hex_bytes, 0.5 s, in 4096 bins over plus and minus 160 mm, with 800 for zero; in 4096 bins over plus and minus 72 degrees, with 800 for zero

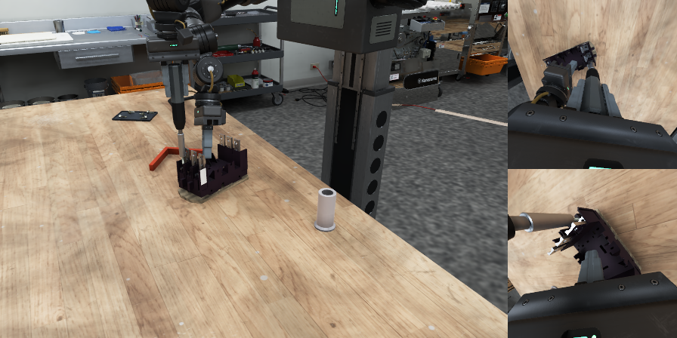R -123 446 989, -3 93 -37, -34 34 88, 0. L -180 269 953, 0 100 0, -96 0 -28, 29. Base. Camera 540, 0 44 90, 100 1 0

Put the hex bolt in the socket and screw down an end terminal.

80182796E7F97FE802FFF7FF800821800800800FFF800800800
